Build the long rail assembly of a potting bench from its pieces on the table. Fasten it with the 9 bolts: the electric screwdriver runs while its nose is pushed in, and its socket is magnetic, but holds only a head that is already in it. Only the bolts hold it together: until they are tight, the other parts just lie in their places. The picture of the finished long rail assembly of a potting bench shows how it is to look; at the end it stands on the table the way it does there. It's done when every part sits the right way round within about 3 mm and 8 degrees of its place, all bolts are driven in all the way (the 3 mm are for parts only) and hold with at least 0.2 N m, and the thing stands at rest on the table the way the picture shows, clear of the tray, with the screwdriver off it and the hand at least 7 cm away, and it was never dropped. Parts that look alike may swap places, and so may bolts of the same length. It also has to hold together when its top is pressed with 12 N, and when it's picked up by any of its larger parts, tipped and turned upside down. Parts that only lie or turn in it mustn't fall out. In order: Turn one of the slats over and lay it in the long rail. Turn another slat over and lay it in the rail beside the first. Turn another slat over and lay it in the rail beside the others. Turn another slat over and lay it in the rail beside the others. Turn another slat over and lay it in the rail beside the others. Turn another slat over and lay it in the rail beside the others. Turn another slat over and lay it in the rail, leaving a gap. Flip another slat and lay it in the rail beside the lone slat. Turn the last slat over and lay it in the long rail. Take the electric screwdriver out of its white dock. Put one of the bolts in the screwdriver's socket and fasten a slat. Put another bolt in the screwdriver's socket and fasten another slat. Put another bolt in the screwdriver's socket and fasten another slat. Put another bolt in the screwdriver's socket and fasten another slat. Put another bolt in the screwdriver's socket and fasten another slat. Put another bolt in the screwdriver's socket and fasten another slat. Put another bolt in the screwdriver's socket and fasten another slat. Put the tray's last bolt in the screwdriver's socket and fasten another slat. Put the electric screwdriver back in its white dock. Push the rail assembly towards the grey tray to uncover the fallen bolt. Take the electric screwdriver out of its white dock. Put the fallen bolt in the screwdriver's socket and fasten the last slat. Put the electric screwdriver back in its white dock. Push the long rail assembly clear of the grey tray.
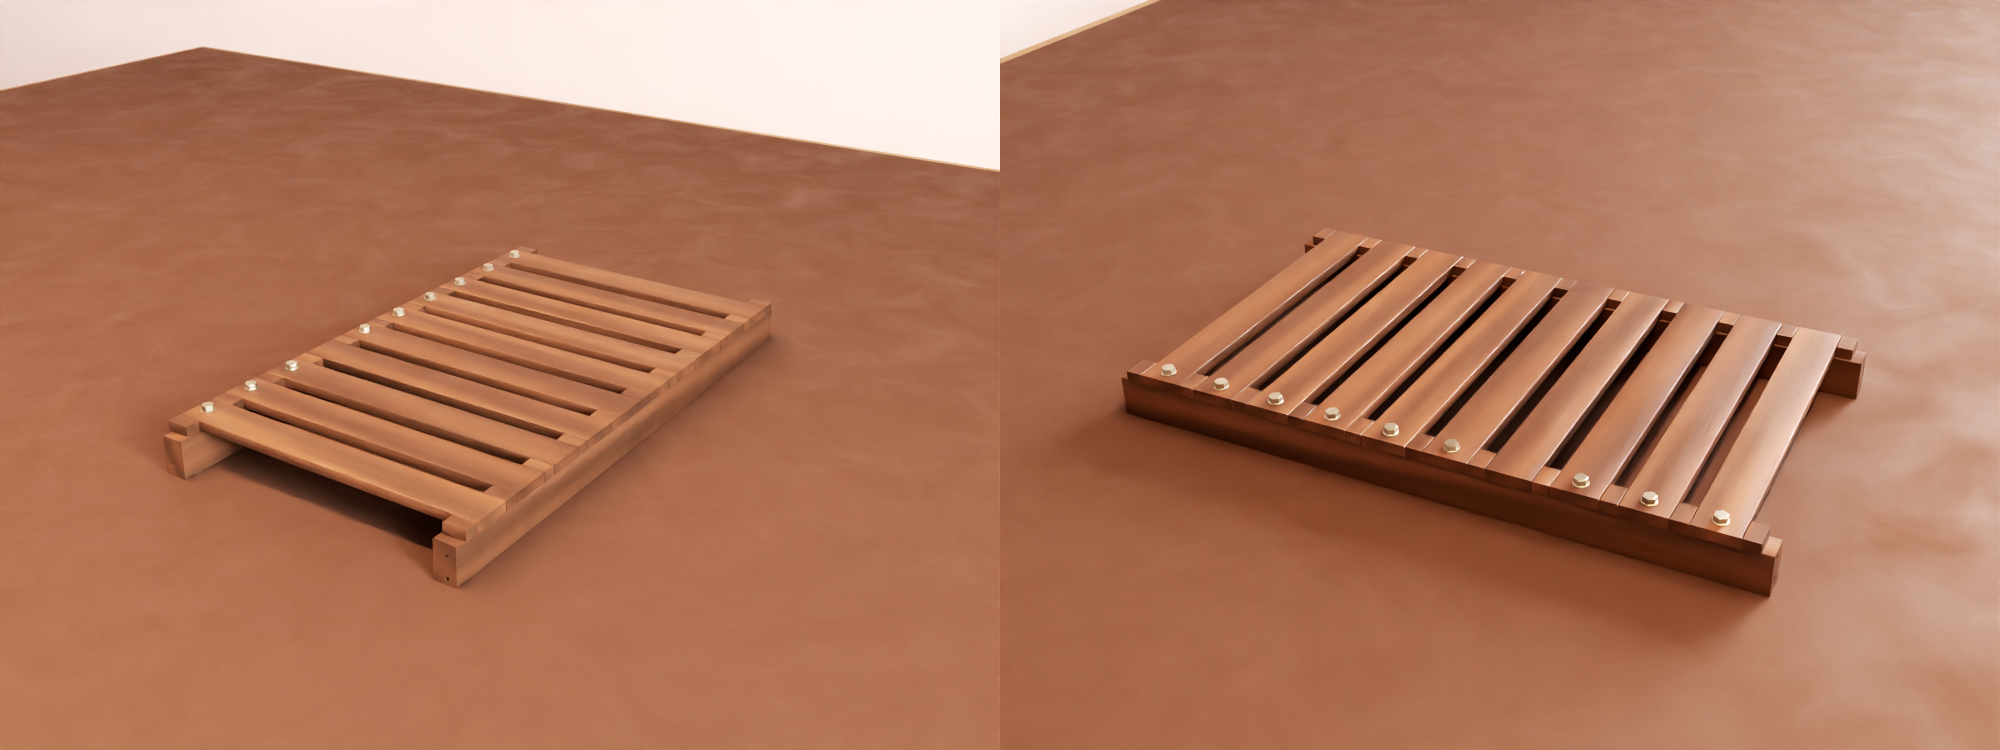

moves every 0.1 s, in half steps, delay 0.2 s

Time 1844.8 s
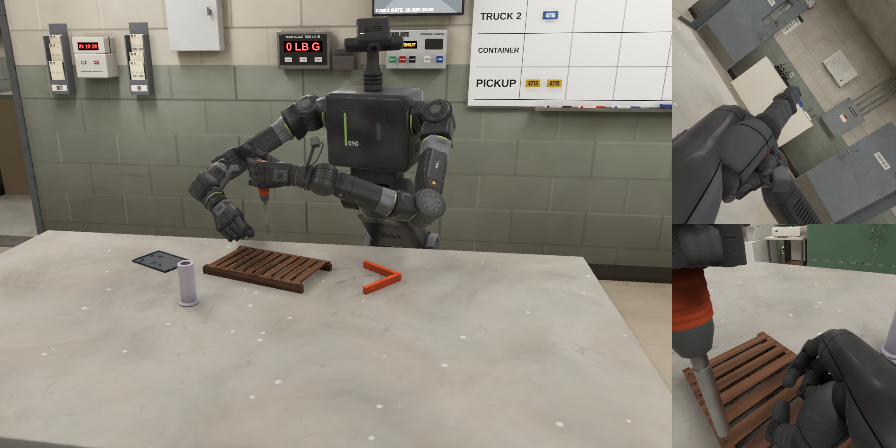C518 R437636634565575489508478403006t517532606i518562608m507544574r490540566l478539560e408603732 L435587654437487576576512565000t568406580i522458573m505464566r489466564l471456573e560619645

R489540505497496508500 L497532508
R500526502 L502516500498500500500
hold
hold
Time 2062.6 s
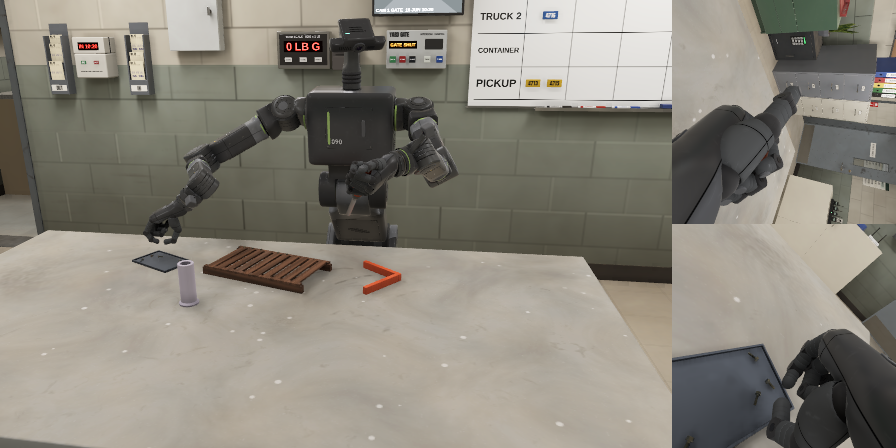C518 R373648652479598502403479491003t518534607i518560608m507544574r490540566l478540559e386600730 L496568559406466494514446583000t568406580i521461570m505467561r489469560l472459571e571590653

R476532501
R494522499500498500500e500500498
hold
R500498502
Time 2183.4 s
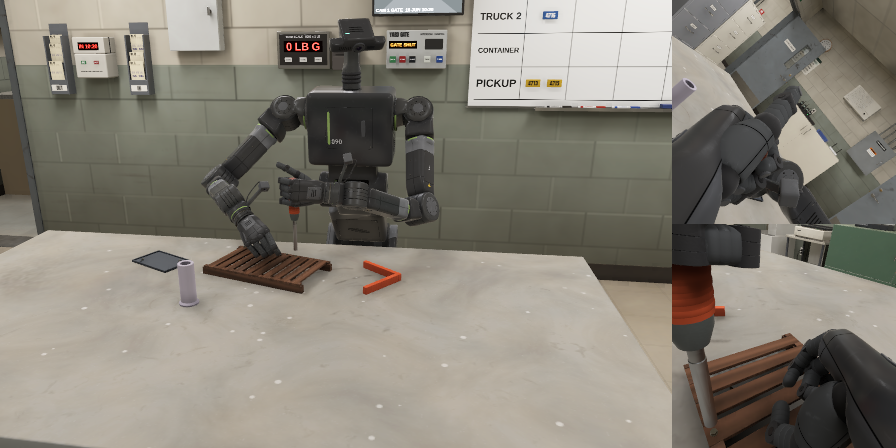C518 R456645622556582488519474405006t517531607i518562608m506543574r490540566l479539560e402616717 L455598642421489560558517580000t568406580i522462570m505468559r489469559l472459571e564630683

R494480501504502502500 L506464501
R481478504509508505500t500501500i500499500 L512482499
R463472506517514508500t500502499i500498499 L516492500
R451464508523518509500t501504498i501495498m500500498r500500498l500500498 L520492500e518496498
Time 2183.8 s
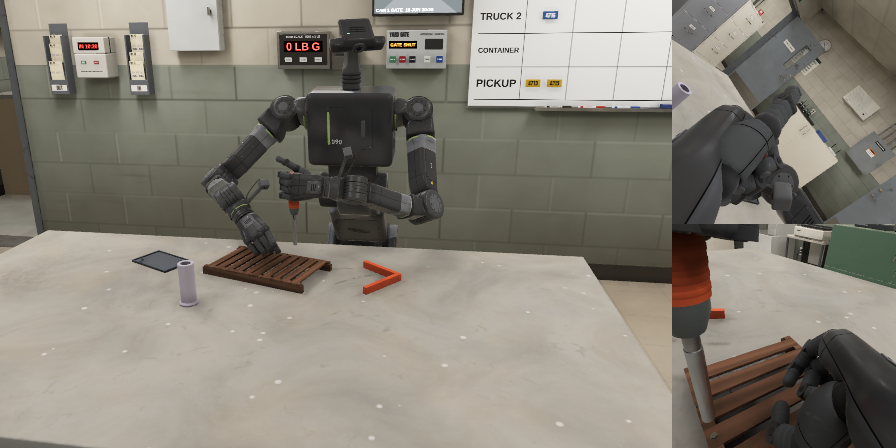C518 R455643622555582489518475405006t517531607i518562608m506543574r490540566l479539560e402615717 L455593642421489560558517580000t568406580i522462570m505468559r489469559l472459571e567628679

R443464509527522511500t501507497i502493497m500500497r500500497 L527490497498498500500
R442468511527524513500t501508497i502493497m500500497r500500497l501500497 L531490496
R443476509527524513500m500500497r500500497l501501497 L537488494500498500500
R443484509525526513500t499496502i498505502m500500503r500500502l500500502 L541486495500498500500
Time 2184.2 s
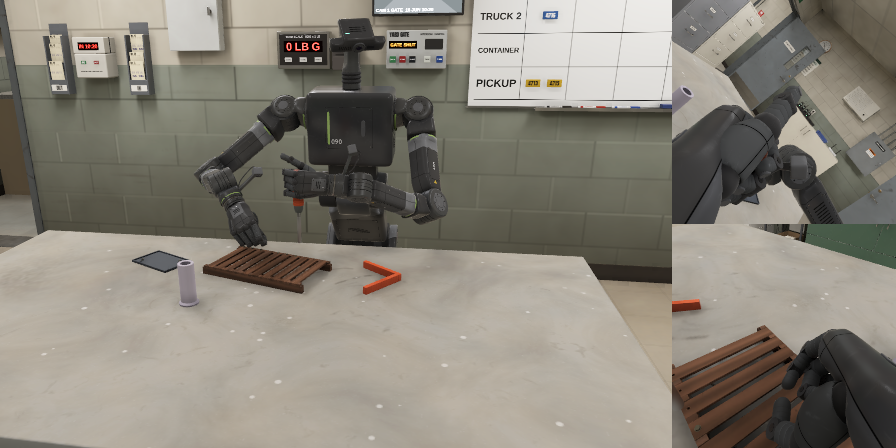C518 R445636624549587495507490401000t518535605i519558606m506543572r490540564l479539558e397608716 L458592642420489559557517580000t568406580i522462570m505468559r489469559l472459571e570627679

R443490509525528513500t499494503i498506503r500500502 L543486493500496500500
R445494510523528513500 L541486495498496500500
R447496508521530512500r500500502 L541486495
R448500510518530514500 L543486495498498500500
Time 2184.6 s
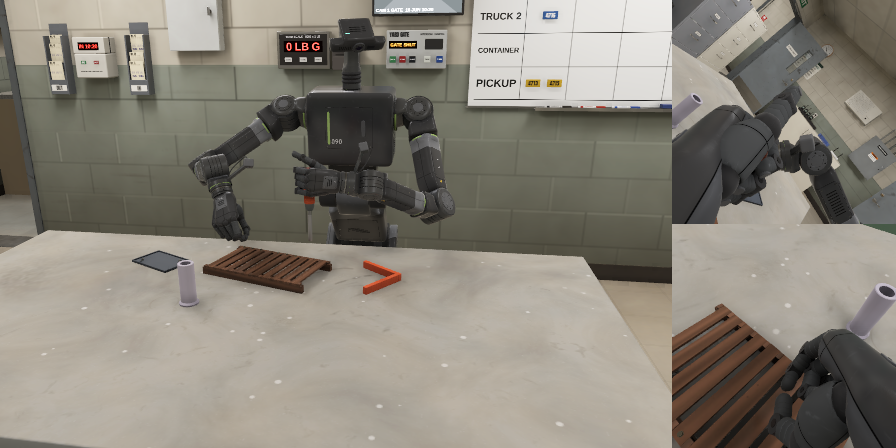C518 R434632627541591503488509401000t518536605i518558607m506543573r490540564l479539558e393602715 L466590640419489557555517582000t568406580i522462570m505468559r489469559l472459571e576627680

R450498510516532514500 L543486493500498500500
R452500513516532514500 L543486493500498500500
R452498511514532514500 L541484493500498500500
R451498508514532514500 L541484495498496500500
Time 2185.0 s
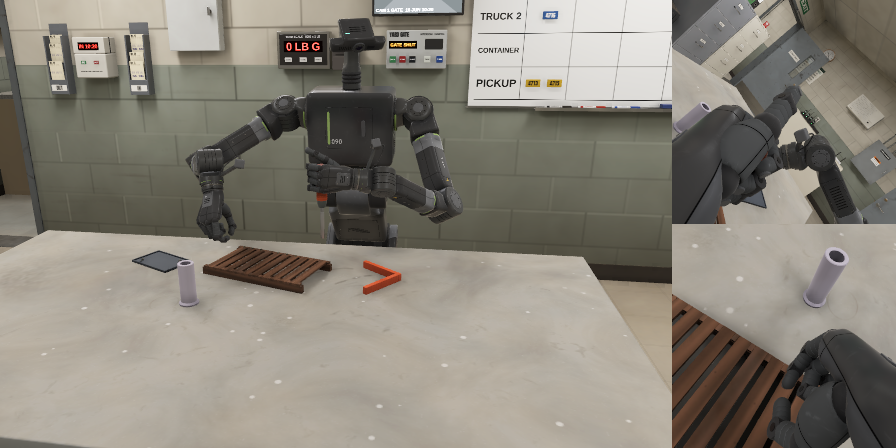C518 R424631629534594508465520408002t518534606i518560608m506543574r490540566l479539559e391598714 L474588638418489556554517583000t568406580i522462570m505468559r489469559l472459571e582626680

R451496508513534514500 L543484495
R454494511511534513500 L543486495500498500500e534490502
R454494511510534515500 L543484495500498500500
R454494511508534515500e497486492 L543484493498496500500
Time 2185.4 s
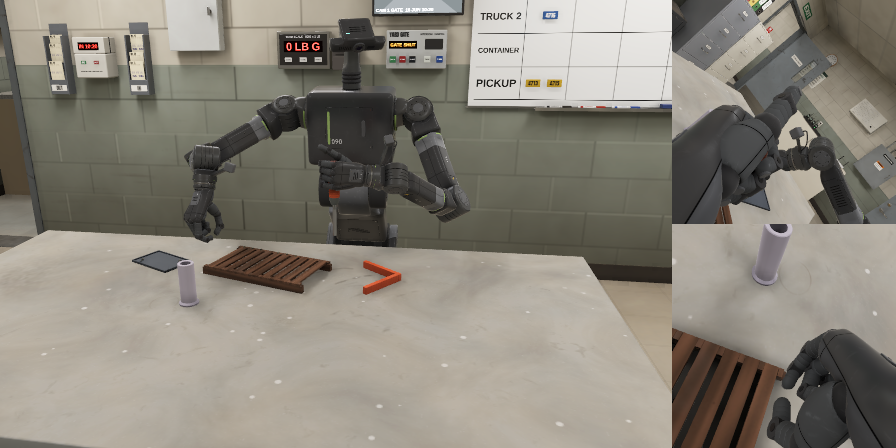C518 R414631630527596510443524422002t518534606i518560608m506543574r490540566l479539559e391596713 L483585637416489554552517584000t568406580i522462570m505468559r489469559l472459571e588626681

R457496509506534515500 L543484493
R456496511506534515500 L543484495500498500500
R457496509506534517500 L543484495500498500500
R457498509504534517500 L541486495
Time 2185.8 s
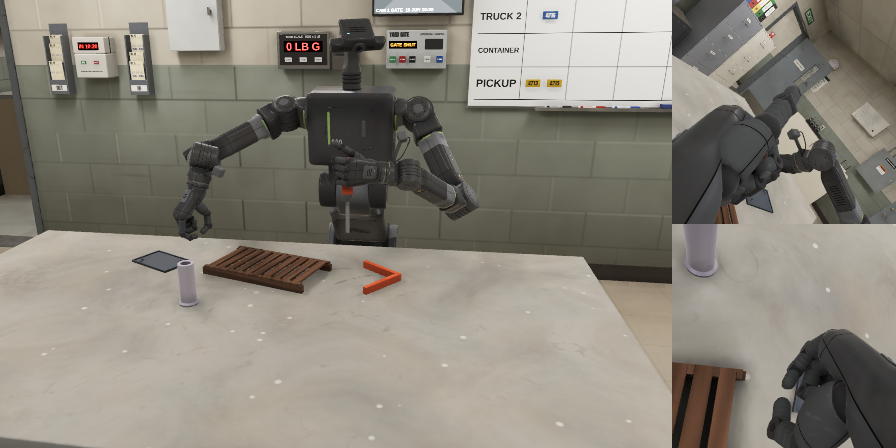C518 R405631632520598510423522440002t518534606i518560608m506543574r490540566l479539559e390593712 L491583635415489552550518585000t568406580i522462570m505468559r489469559l472459571e594624682

R459498509504534517500 L541486495498498500500
R459496509502536516500 L543486493498496500500
R459498509500534518500 L543486493
R459504509500534518500 L543486493500496498500
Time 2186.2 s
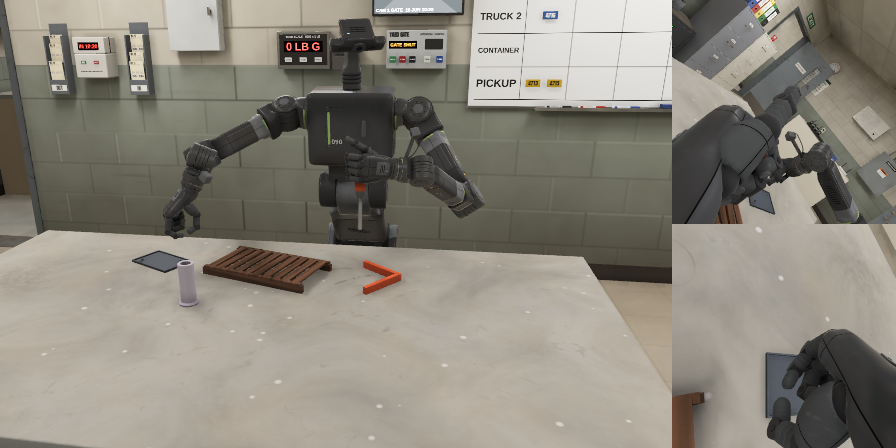C518 R397631632511599510409514462002t518534606i518560608m506543574r490540566l479539559e391593710 L500580633414489550548518586000t568406580i522462570m505468559r489469559l472459571e599623684

R456510511500534518500 L543486495
R456516511500534520500 L541486497500498500500
R458522511498534520500 L539486494498498500500
R461528509498532520500 L537488494498498500500
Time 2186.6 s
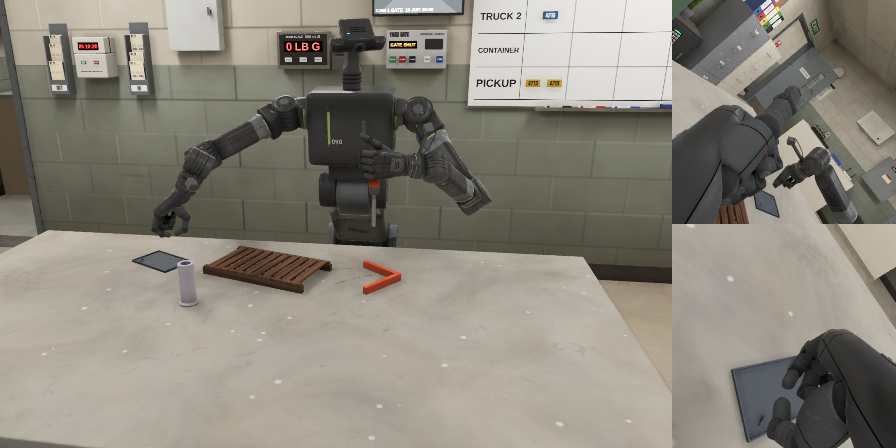C518 R389633633501600508401502486002t518534606i518560608m506543574r490540566l479539559e392593708 L508578631413489548546517587000t568406580i522462570m505468559r489469559l472459571e605621686

R461530509498532520500 L533490496498498500500
R461532507496532520500e516506482 L524492499500498500500
R467528508496528518500 L518492498
R475518505496520514500 L514492500
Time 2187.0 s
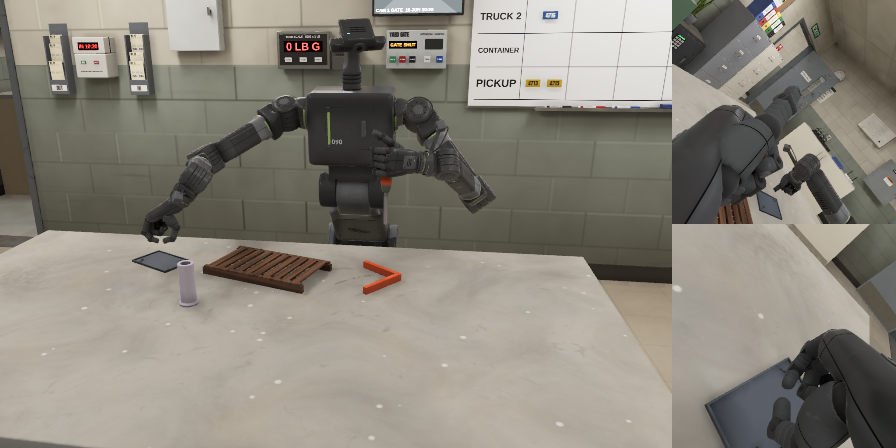C518 R380639633489599508401488510002t518534606i518560608m506543574r490540566l479539559e395595705 L516576630412489547544518588000t568406580i522462570m505468559r489469559l472459571e608620687

R487510505499512508500
hold
hold
hold
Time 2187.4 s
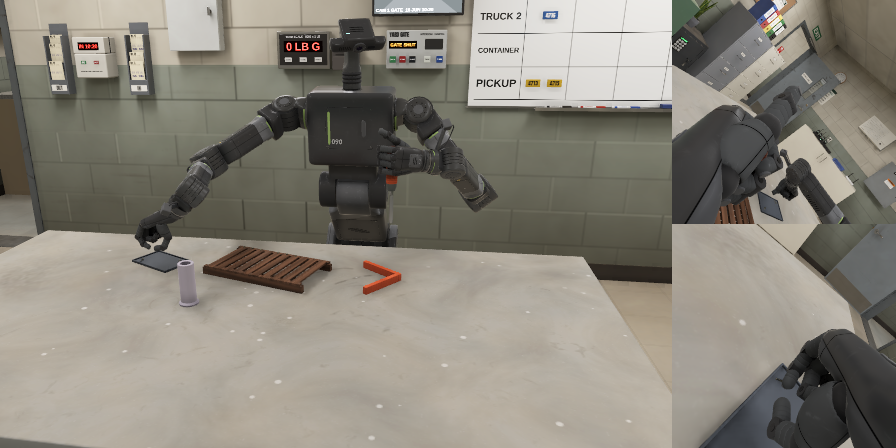C518 R374645633481598509406479526002t518534606i518560608m506543574r490540566l479539559e398596703 L519575629412489546544518588000t568406580i522462570m505468559r489469559l472459571e609619688

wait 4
L502496502
hold
R500498504
R495498509
R490496515
R488496519
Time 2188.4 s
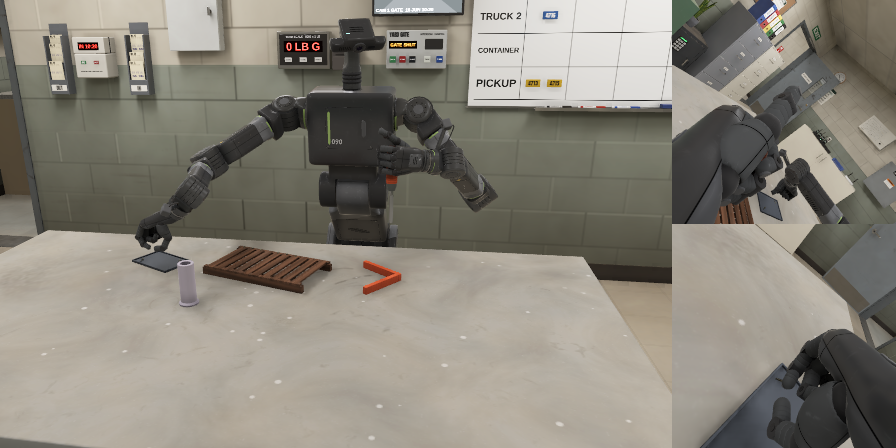C518 R374645633481598509406479526002t518534606i518560608m506543574r490540566l479539559e398596703 L519575629412489546544518588000t568406580i522462570m505468559r489469559l472459571e609619688

R490496519
hold
hold
hold
